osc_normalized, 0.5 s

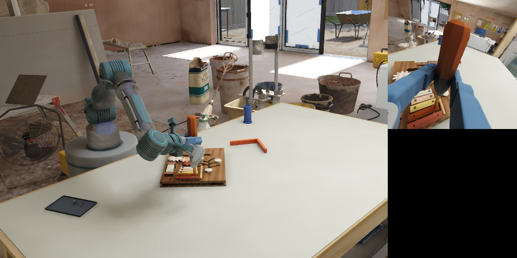R 639 43 168, -21 94 -28, 98 22 0, 33. Base. Camera 1688 -878 713, -71 62 -34, 67 74 -5

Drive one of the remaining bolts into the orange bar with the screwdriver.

[0.008, -0.006, -0.006, 0.000, 0.000, 0.000, 0.57, 0.000, 0.000, 0.000]
